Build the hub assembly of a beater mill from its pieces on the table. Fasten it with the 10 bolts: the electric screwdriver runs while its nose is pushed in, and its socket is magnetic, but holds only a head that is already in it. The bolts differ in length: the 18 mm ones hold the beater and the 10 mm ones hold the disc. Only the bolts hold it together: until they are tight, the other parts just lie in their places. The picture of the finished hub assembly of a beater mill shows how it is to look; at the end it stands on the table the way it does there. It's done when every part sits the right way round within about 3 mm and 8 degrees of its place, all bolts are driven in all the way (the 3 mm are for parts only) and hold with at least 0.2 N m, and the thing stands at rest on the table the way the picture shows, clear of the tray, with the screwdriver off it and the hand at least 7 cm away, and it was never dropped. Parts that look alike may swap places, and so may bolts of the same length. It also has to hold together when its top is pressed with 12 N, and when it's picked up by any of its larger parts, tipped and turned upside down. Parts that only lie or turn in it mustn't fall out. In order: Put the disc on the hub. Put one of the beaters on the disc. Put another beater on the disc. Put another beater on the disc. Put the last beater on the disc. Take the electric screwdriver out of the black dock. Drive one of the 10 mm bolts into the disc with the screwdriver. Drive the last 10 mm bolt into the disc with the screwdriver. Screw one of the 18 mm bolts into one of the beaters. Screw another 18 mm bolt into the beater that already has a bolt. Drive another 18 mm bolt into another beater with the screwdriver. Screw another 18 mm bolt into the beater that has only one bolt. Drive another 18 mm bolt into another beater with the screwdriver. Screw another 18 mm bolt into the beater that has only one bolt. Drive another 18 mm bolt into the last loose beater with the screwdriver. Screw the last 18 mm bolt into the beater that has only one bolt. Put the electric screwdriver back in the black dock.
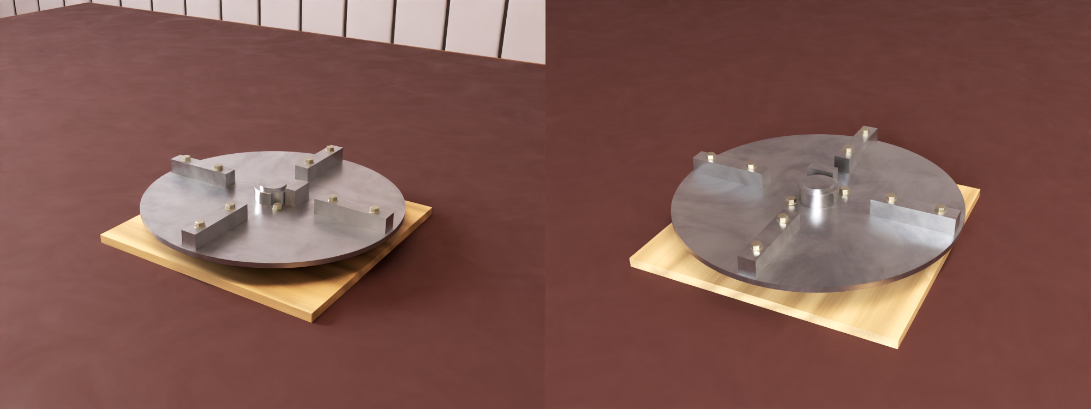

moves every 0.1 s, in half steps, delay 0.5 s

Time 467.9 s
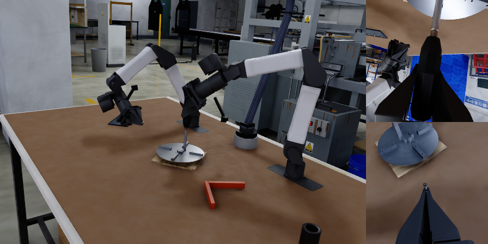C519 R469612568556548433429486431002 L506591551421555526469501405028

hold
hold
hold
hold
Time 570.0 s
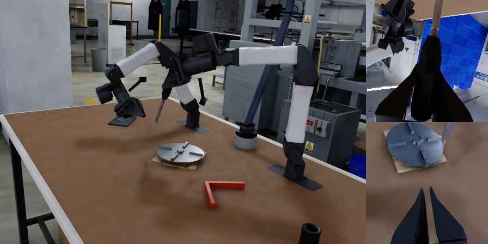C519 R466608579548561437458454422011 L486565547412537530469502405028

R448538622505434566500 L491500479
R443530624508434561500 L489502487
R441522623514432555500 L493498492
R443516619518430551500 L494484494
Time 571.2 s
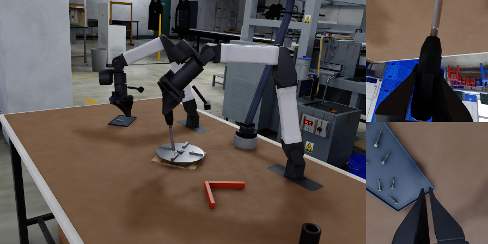C519 R442626638509598483592485463008 L488584529428569507490500400028

R502532513
hold
hold
hold
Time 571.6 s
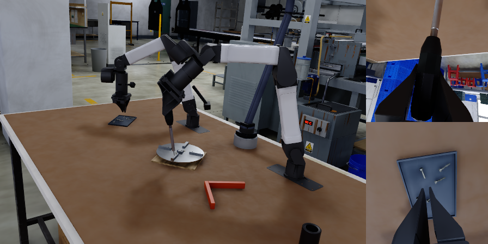C519 R434628653501600500600499495008 L488584529428569507490500400028

hold
hold
hold
hold
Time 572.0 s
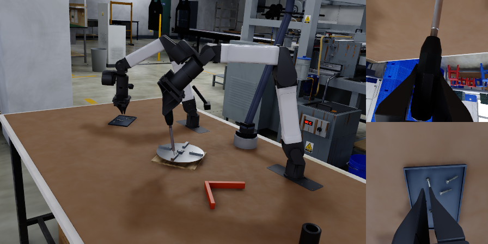C519 R434630654500600502600500498008 L488584529428569507490500400028

hold
hold
hold
hold
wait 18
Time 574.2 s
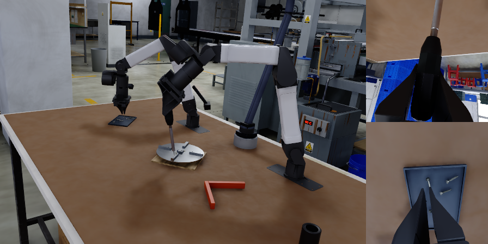C519 R434630654500600502600500498008 L488584529428569507490500400028

hold
hold
hold
hold
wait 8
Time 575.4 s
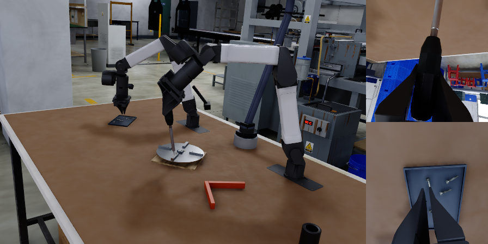C519 R434630654500600502600500498008 L488584529428569507490500400028

hold
hold
hold
hold
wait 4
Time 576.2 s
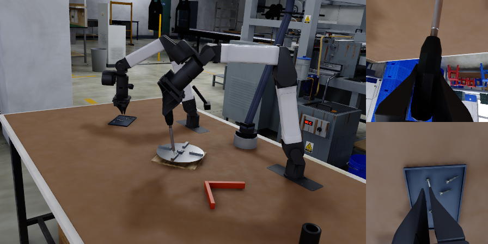C519 R434630654500600502600500498008 L488584529428569507490500400028

hold
hold
hold
hold
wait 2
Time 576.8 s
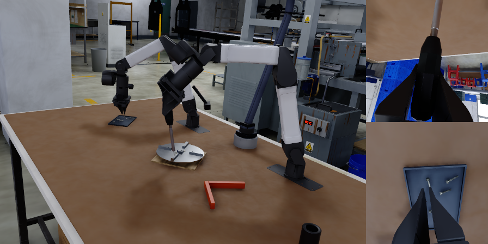C519 R434630654500600502600500498008 L488584529428569507490500400028

hold
hold
hold
hold
hold
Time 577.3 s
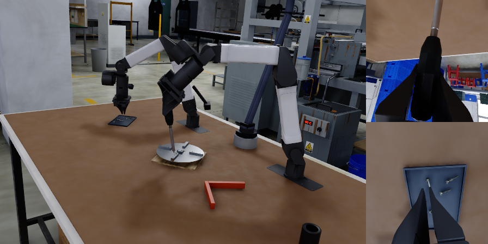C519 R434630654500600502600500498008 L488584529428569507490500400028

hold
hold
hold
hold
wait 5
